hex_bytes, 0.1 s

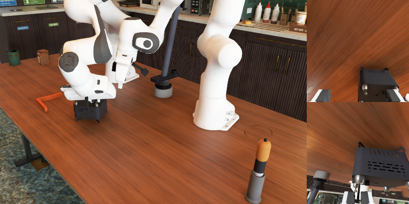R -239 490 1045, 13 78 61, -99 10 8, 8. L -134 453 1166, -17 98 1, -8 0 -100, 80. Camera 1368, 1 43 90, 100 -1 0

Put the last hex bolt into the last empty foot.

800800800800800800ED1800800800800800800010
